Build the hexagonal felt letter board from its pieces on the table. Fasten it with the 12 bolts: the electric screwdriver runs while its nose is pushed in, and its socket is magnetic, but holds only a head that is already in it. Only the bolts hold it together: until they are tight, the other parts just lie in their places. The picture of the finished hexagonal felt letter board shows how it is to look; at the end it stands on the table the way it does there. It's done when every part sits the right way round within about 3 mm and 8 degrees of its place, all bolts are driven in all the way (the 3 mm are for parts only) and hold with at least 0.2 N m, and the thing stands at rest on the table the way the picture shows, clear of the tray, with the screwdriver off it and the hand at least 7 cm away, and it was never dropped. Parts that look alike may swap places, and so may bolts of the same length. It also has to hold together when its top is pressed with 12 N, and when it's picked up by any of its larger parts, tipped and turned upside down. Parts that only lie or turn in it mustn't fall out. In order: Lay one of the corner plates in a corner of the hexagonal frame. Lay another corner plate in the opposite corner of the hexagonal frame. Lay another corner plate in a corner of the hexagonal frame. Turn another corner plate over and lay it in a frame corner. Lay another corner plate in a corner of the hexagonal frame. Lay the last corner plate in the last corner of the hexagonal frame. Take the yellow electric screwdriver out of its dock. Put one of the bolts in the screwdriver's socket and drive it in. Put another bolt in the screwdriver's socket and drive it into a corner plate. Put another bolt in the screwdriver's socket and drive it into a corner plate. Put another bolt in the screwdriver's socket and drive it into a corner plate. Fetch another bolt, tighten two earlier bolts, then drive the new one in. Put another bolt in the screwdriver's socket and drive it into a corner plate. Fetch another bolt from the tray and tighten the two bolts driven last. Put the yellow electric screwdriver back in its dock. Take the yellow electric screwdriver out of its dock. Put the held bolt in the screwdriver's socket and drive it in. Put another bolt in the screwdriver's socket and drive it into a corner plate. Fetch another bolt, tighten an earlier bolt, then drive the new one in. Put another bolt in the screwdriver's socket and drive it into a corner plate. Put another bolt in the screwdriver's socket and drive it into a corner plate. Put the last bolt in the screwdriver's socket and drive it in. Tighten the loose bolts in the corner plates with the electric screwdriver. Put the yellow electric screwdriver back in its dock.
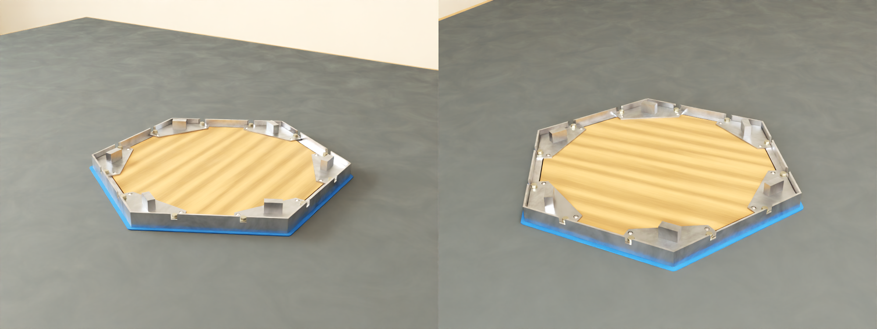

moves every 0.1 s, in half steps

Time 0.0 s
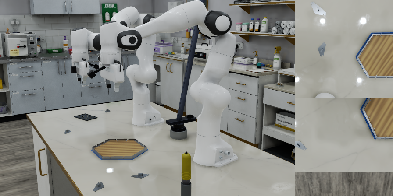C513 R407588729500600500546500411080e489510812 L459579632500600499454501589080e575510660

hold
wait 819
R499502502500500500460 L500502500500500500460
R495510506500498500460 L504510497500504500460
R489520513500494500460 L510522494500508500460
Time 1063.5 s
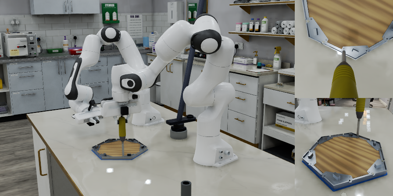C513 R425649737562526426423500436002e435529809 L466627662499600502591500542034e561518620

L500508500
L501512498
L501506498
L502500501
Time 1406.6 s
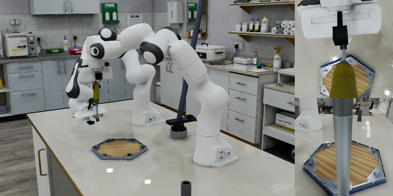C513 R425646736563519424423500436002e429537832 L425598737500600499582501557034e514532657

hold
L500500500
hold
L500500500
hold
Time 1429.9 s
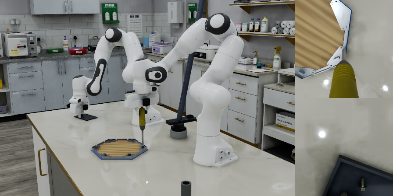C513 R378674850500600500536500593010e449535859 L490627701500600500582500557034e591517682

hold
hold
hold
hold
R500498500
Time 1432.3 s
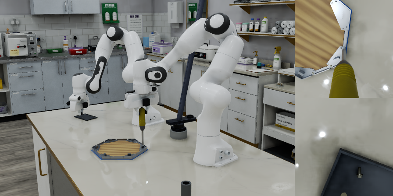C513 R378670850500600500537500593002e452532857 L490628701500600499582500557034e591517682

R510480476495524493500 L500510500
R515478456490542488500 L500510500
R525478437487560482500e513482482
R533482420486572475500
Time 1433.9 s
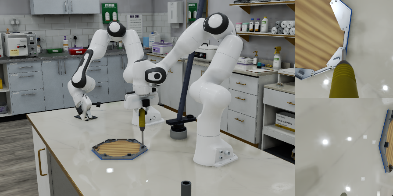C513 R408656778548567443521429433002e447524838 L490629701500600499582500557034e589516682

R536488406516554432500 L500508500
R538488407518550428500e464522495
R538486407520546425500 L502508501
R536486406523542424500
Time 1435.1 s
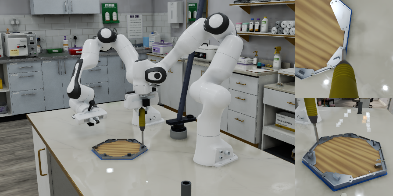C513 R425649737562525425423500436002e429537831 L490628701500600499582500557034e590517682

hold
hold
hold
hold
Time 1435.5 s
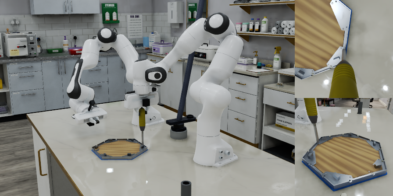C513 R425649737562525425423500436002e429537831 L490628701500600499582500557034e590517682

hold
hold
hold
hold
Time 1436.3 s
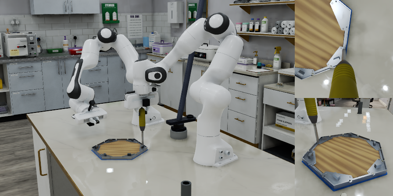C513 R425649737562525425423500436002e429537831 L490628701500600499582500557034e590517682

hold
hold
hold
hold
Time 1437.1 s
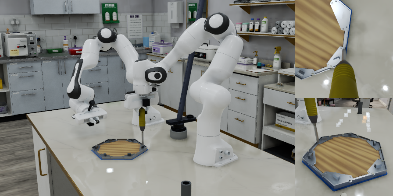C513 R425649737562525425423500436002e429537831 L490628701500600499582500557034e590517682

hold
hold
L500504500
L500506500
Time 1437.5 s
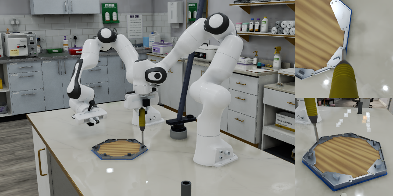C513 R425649737562525425423500436002e429537831 L490628701500600499582500557034e590517682

L500508500
L499510502
hold
L500502500
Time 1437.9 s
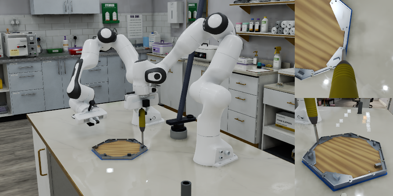C513 R425649737562525425423500436002e429537831 L490629701500600499582500557034e589516682

L500498500
L502496501
L502496501
Le504502506
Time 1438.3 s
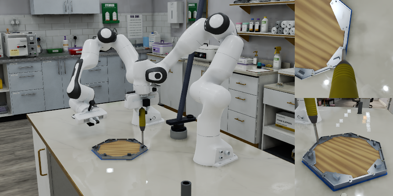C513 R425649737562525425423500436002e429537831 L490628701500600499582501557034e590517682

hold
hold
hold
hold
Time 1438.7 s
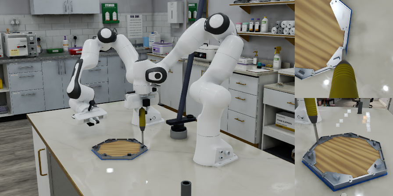C513 R425649737562525425423500436002e429537831 L490628701500600499582501557034e590517682

hold
hold
hold
hold
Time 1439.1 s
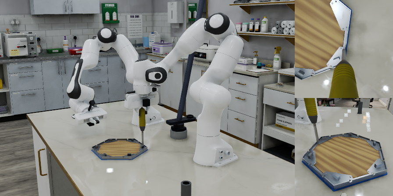C513 R425649737562525425423500436002e429537831 L490628701500600499582501557034e590517682

hold
hold
hold
hold
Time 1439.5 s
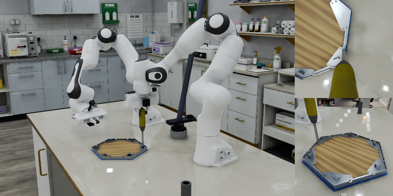C513 R425649737562525425423500436002e429537831 L490628701500600499582501557034e590517682

hold
hold
hold
hold
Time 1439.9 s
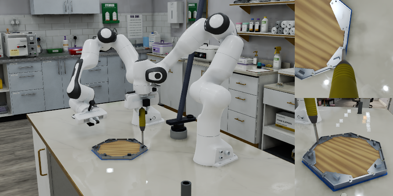C513 R425649737562525425423500436002e429537831 L490628701500600499582501557034e590517682

hold
hold
hold
hold
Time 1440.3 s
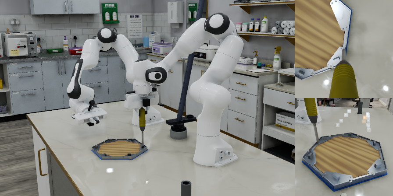C513 R425649737562525425423500436002e429537831 L490628701500600499582501557034e590517682

hold
L500502500
L500508500
L500510500
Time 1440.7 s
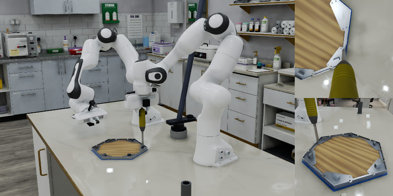C513 R425649737562525425423500436002e429537831 L490629701500600499582501557034e590517682

L500502500
L500496500
L500498500
L500498500
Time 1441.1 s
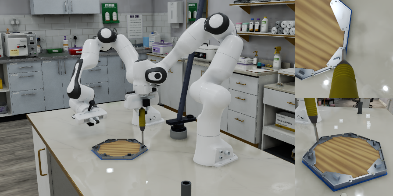C513 R425649737562525425423500436002e429537831 L490628701500600500582500557034e590517682

hold
hold
hold
hold
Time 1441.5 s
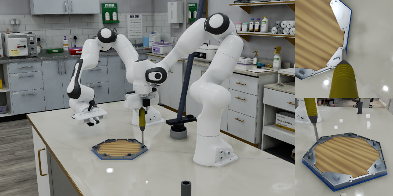C513 R425649737562525425423500436002e429537831 L490628701500600499582500557034e590517682

hold
hold
hold
hold
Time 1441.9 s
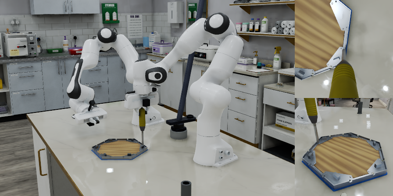C513 R425649737562525425423500436002e429537831 L490628701500600499582500557034e590517682

hold
hold
hold
hold
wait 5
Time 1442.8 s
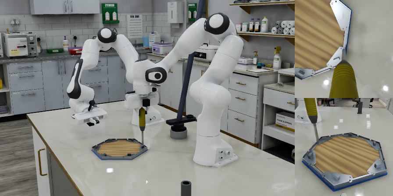C513 R425649737562525425423500436002e429537831 L490628701500600499582500557034e590517682

hold
hold
hold
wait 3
L499504502
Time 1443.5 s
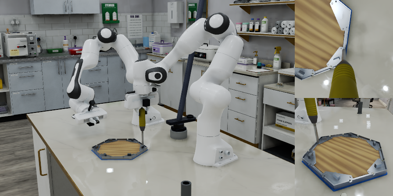C513 R425649737562525425423500436002e429537831 L490628701500600499582500557034e590517682

L499512502
L500510500
L501498498
L500494500
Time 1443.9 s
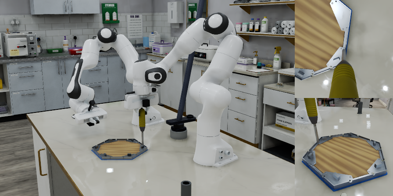C513 R425649737562525425423500436002e429537831 L490628701500600500582500557034e590516682

hold
L500500500
hold
hold
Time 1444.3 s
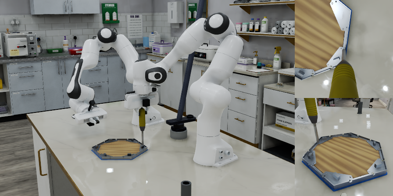C513 R425649737562525425423500436002e429537831 L490628701500600500582500557034e590517682

hold
hold
L500500500
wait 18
L500508500
L500512500
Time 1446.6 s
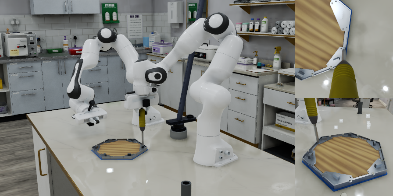C513 R425649737562525425423500436002e429537831 L490629701500600500582500557034e590516682

L500506500
L500496500
L500496500e506504505
L500500500
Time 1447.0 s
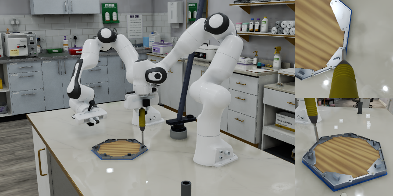C513 R425649737562525425423500436002e429537831 L490628701500600500582500557034e590517682

hold
hold
hold
hold
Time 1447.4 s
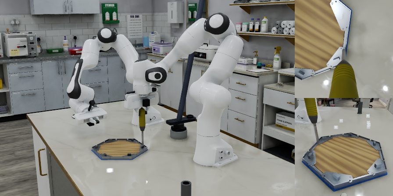C513 R425649737562525425423500436002e429537831 L490628701500600500582500557034e590517682

L500500500
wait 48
L500498500
L500496500
L499488502
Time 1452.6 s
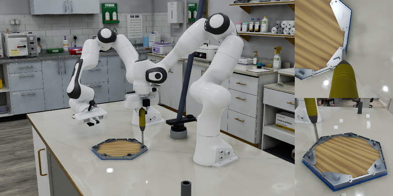C513 R425649737562525425423500436002e429537831 L490628701500600500582500557034e591517682

L499478502
L498472504
L499472502
L499476502
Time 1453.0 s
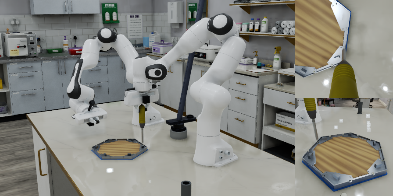C513 R425649737562525425423500436002e429537831 L490623701500600500582500557034e594518682

L497480501
L497488501
hold
L500498500
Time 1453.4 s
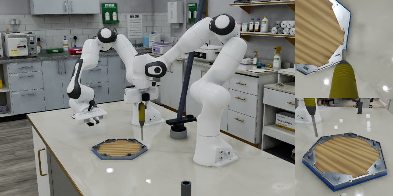C513 R425649737562525425423500436002e429537831 L490621701500600500582500557034e596519682

hold
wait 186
L501502498
L504508497
L504514497
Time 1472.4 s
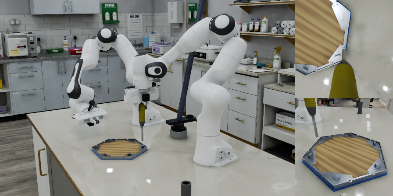C513 R425649737562525425423500436002e429537831 L490622701500600500582500557034e596518682

L501516498
L500516500
L500516500
L500512500
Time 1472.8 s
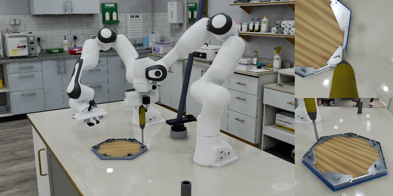C513 R425649737562525425423500436002e429537831 L490626701500600500582500557034e592517682

L500508500
L500504500
L500504500
hold
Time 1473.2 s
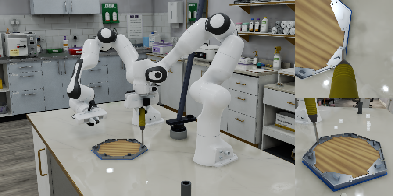C513 R425649737562525425423500436002e429537831 L490627701500600500582500557034e591517682

L500502500
hold
L500500500
L499500502
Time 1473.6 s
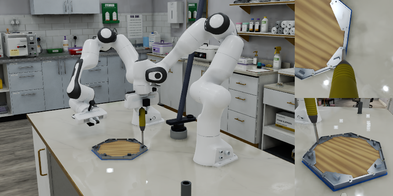C513 R425649737562525425423500436002e429537831 L490628701500600500582500557034e590517682

L499500502
L500500500
L500500500
hold
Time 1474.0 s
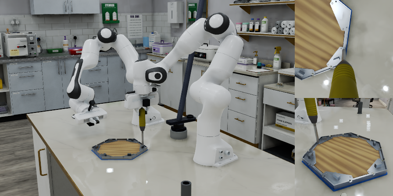C513 R425649737562525425423500436002e429537831 L490628701500600499582501557034e590517682

hold
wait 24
L500502500
L500508500e493500505
L500512500
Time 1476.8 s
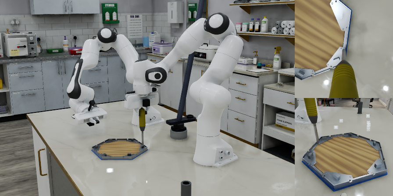C513 R425649737562525425423500436002e429537831 L490629701500600499582500557034e590517682

L500504500
L500496500
L501496503
hold
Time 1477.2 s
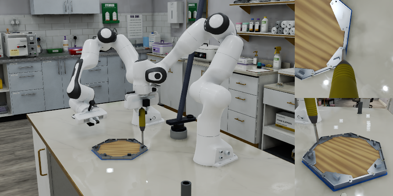C513 R425649737562525425423500436002e429537831 L490628701500600499582500557034e590517682

hold
hold
L500500500
hold
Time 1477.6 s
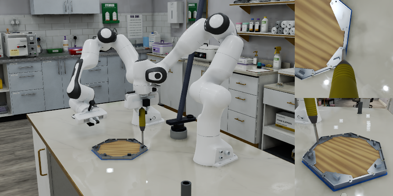C513 R425649737562525425423500436002e429537831 L490628701500600499582501557034e590517682

hold
hold
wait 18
L500504500
L500508500
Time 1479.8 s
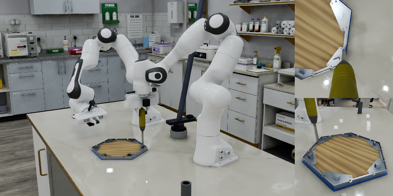C513 R425649737562525425423500436002e429537831 L490629701500600499582501557034e590517682

L500510500
L500508500
L500500500
L500494500
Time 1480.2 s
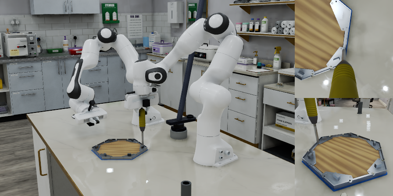C513 R425649737562525425423500436002e429537831 L490628701500600499582500557034e590517682

hold
hold
L500498500
hold
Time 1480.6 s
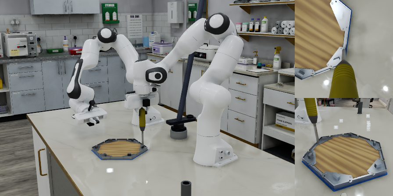C513 R425649737562525425423500436002e429537831 L490628701500600500582501557034e590517682

hold
hold
hold
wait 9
L500496500
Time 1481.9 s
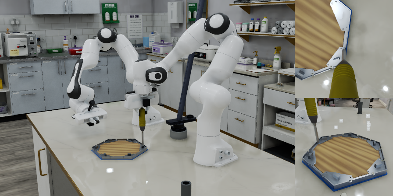C513 R425649737562525425423500436002e429537831 L490628701500600500582500557034e591517682

L499488502
L499478502
L498470504
L499470502
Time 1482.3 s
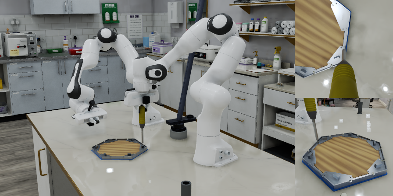C513 R425649737562525425423500436002e429537831 L490624701500600500582500557034e593518682

L499476502
L498482499
L498490499
hold
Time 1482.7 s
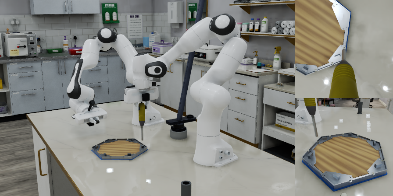C513 R425649737562525425423500436002e429537831 L490621701500600500582500557034e596519682

hold
hold
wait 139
L500498496500504500500
L498498486500508500500
